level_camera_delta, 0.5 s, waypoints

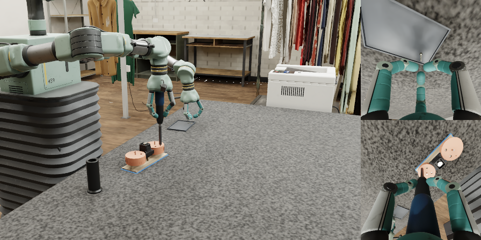R -75 374 1293, 2 100 -2, -95 2 30, 22, tips 0 -16 146, 19 11 146, -16 10 145. L 58 524 1723, 12 99 0, -51 6 86, 13, tips 0 14 132, 13 -7 133, -12 -7 133. Base. Camera 555, 0 30 96, 100 0 0

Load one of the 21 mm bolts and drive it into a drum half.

R499521499500500500486t500525485i468481477m529482479 L501501500500500500501t500500500i500500500m500500500 B500500500
